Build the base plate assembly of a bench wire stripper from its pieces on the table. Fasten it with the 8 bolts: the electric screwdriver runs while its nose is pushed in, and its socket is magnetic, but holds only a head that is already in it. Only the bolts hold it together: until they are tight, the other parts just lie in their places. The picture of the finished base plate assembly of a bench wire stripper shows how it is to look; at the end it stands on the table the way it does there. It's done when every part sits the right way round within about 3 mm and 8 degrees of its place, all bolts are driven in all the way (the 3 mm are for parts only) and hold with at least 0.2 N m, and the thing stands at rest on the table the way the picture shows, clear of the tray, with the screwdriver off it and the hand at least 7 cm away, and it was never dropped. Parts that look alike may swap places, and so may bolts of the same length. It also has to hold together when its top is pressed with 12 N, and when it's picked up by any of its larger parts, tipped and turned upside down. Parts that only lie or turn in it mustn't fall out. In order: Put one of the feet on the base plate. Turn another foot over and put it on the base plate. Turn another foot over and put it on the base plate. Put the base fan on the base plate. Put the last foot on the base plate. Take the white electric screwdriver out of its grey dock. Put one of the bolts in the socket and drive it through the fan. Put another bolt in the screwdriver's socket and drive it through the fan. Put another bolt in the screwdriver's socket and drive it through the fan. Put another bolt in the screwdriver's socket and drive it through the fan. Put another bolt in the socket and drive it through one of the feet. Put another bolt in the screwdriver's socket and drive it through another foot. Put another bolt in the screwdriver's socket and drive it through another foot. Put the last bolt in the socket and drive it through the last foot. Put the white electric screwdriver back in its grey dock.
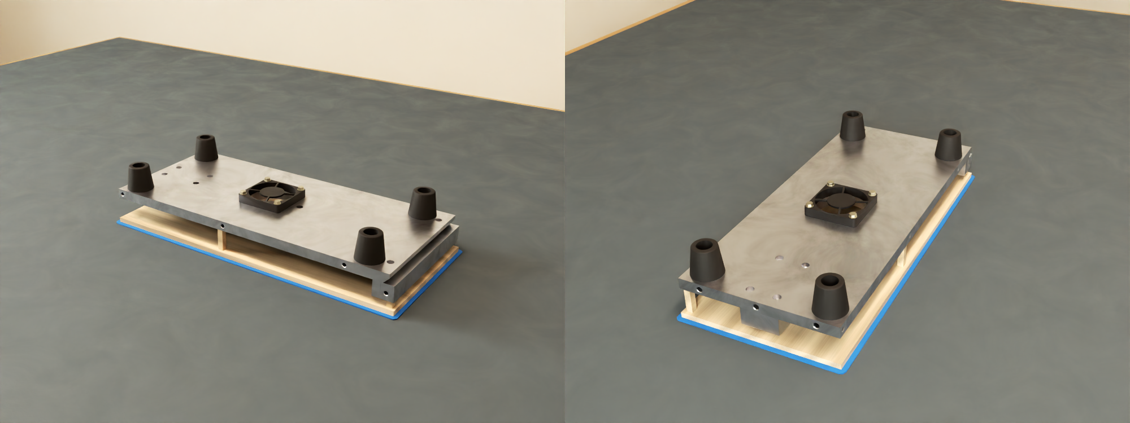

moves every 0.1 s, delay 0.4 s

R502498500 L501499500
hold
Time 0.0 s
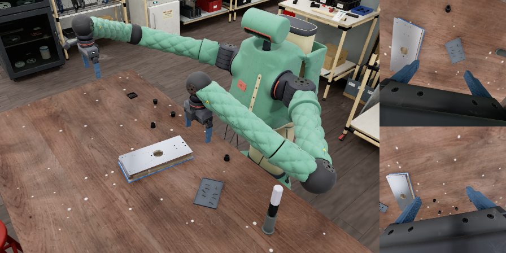C538 R388679576499600500439500579110e421678686 L505699490500600500560500420110e605697436

R501498500
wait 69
R502499501
hold
R501499500e498498496 Le499500500
hold
Re498496497 L502499501e500497500
hold
Re498494497 Le500496500
L501500500
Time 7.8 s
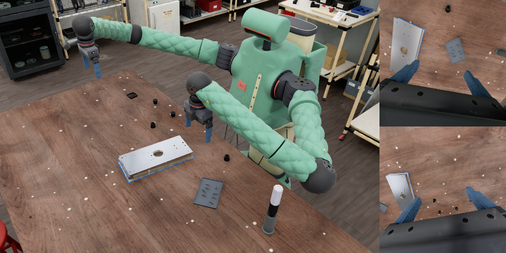C538 R388680576499600500439500579110e421677686 L505698490500600500560500420110e605697436

Re498493498 Le501494500
Re498493498
Re498490498
Re498492498
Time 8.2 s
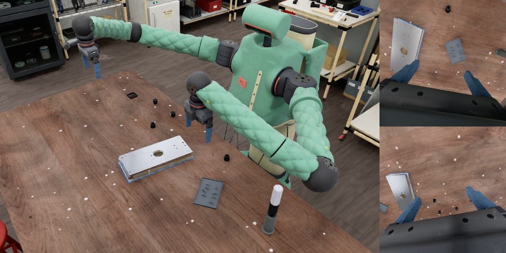C538 R388680576499600500439500579110e420675687 L505699490500600500560500420110e606695436

Re498492498
Re498491498
Re499491498
Re499490498 Le501494500
